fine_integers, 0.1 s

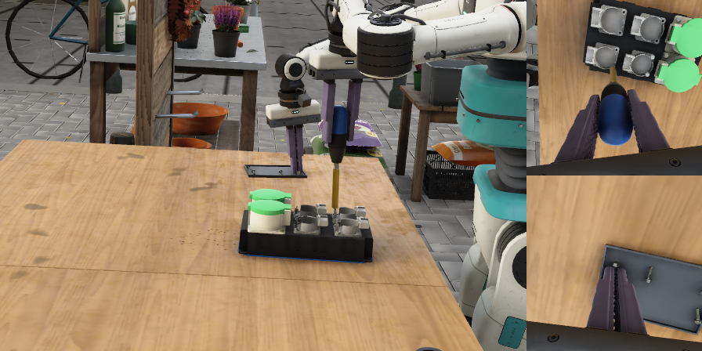R 486 -352 777, -12 -8 -99, 94 31 -14, 3. L 378 96 974, 1 -8 -100, 90 43 -3, 36. Base. Camera 337 1789 1363, 10 -96 -27, -99 -12 6
48554,-35191,77718,-18018,-24997,2035,271,37758,9587,97404,16520,26137,-990,3579,0,0,0

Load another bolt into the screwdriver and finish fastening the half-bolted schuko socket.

48482,-35214,77545,-18029,-24994,2035,5,36953,10205,97500,16360,25588,-1052,2627,-2,-12,-3
